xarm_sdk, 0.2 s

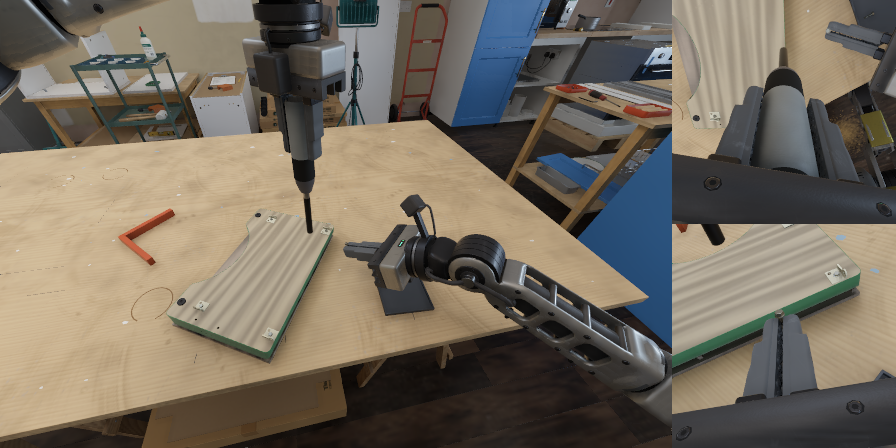R 453 -2 96, 45 78 -43, 87 -50 -1, 2. L 460 76 297, 0 -1 -100, -50 -86 0, 32. Base. Head 4 42. Camera 124 6 456, 74 5 -67, 7 -100 0
right.set_servo_cartesian([452.8, -2.1, 96.3, -178.9, -64.7, 59.1])
right.set_gripper_position(14)
left.set_servo_cartesian([459.5, 75.8, 296.5, 179.7, -0.4, -30.2])
left.set_gripper_position(246)
base.move(0.0, 0.0, 0.0)
head.move(4.0, 42.0)

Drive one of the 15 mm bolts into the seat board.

right.set_servo_cartesian([448.3, 28.0, 104.5, -178.9, -78.7, 59.0])
right.set_gripper_position(1)
left.set_servo_cartesian([466.7, 73.3, 298.5, 179.8, -0.7, -30.3])
left.set_gripper_position(0)
base.move(0.0, 0.1, 0.0)
head.move(3.8, 42.0)
